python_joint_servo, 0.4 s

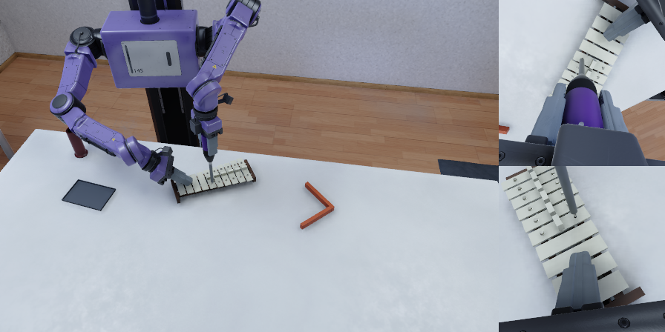R joints 71 9 105 66 83 64 -63, 566 144 48, 0 75 -67, 100 0 0, 0. L joints 144 22 26 83 -8 -84 -8, 564 226 198, 2 -2 -100, -82 -57 0, 37. Torso joints 620. Base. Camera 1466 341 1040, -70 1 -72, 2 100 -1
right.servo_j([1.232, 0.164, 1.824, 1.158, 1.448, 1.116, -1.105])
right.gripper.move(0.000)
left.servo_j([2.517, 0.376, 0.459, 1.452, -0.143, -1.472, -0.147])
left.gripper.move(0.037)
torso.move(0.620)
base.move(0.000, 0.000, 0.000)

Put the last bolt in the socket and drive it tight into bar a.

right.servo_j([1.231, 0.160, 1.821, 1.150, 1.447, 1.118, -1.107])
left.servo_j([2.509, 0.365, 0.462, 1.440, -0.136, -1.475, -0.144])
left.gripper.move(0.027)
